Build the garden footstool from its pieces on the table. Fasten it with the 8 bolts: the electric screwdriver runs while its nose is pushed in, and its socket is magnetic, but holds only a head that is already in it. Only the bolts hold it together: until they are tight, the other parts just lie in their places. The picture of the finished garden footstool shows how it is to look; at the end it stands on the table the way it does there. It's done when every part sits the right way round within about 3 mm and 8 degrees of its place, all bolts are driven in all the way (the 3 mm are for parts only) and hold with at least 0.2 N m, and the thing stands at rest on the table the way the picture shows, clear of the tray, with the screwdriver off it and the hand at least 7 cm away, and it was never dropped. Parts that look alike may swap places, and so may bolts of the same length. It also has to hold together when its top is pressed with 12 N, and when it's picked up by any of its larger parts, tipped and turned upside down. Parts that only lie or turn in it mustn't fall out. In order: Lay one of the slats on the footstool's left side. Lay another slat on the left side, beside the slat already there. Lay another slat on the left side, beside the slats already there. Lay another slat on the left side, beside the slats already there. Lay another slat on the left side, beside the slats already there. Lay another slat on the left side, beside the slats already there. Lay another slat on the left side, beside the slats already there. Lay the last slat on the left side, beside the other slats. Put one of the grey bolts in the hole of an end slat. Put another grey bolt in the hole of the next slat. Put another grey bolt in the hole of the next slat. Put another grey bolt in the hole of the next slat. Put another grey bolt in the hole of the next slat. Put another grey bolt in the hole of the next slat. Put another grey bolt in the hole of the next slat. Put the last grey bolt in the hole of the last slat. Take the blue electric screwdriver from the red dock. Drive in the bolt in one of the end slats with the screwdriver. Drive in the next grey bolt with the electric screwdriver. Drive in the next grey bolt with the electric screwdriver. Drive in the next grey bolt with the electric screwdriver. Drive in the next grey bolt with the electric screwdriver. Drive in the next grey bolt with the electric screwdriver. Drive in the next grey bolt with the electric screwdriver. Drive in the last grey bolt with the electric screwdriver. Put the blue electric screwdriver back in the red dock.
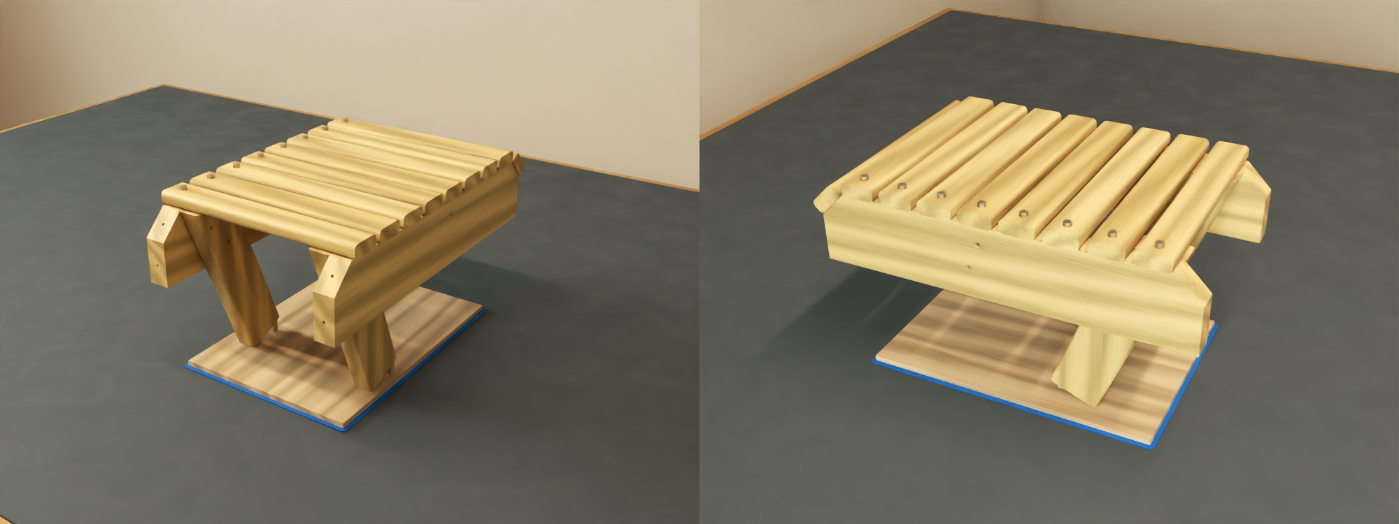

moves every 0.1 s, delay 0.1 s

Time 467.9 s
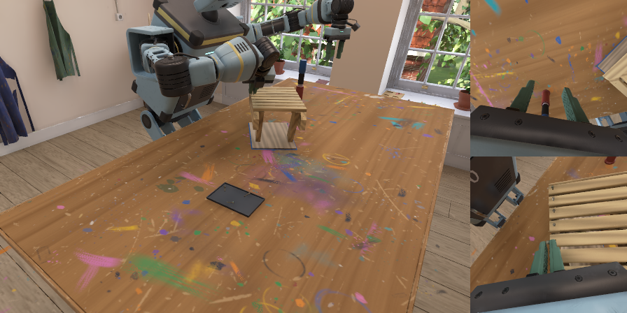C530 R520593531487578561598503517006e462560457 L614576602500600499409500458052e577543666

R504506503
R502505501
R501503500
R500502500
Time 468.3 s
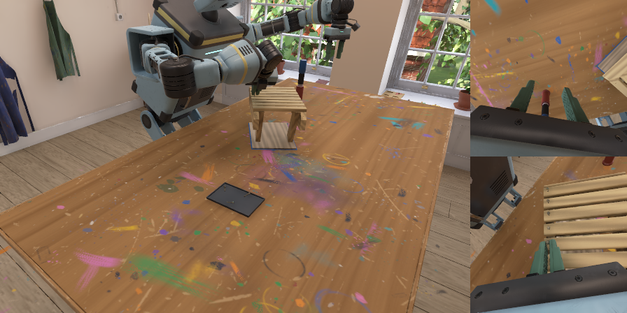C530 R522595532488578562599502517006e463561458 L614576602500600499409499458052e577543666

hold
hold
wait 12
R500502501
hold
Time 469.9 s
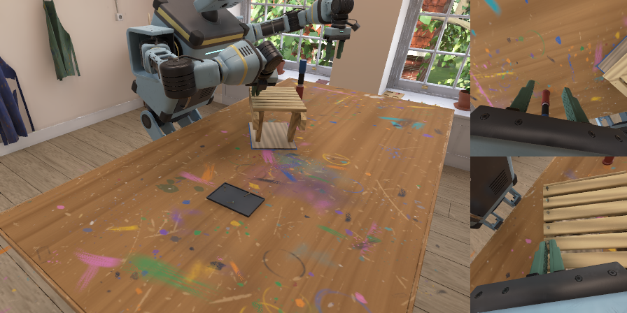C530 R522595532488578562599502516006e463561458 L614576602500600499409499458052e577543666

R499502500
hold
R499502499
hold
